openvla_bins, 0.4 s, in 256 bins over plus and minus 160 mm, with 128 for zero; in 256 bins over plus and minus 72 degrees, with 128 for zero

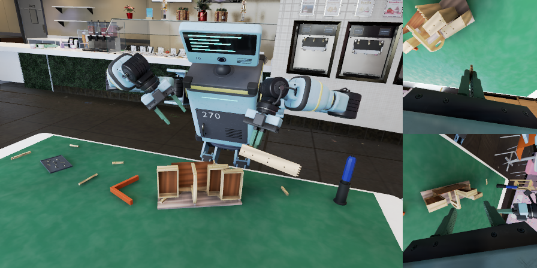R -95 -69 948, 59 73 36, 79 -62 -4, 62. L 168 49 863, -32 95 6, 82 31 -48, 4. Base. Camera 1386, 3 -93 -38

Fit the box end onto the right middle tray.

178 115 77 119 125 103 113 87 76 152 101 167 137 0 128 128 128
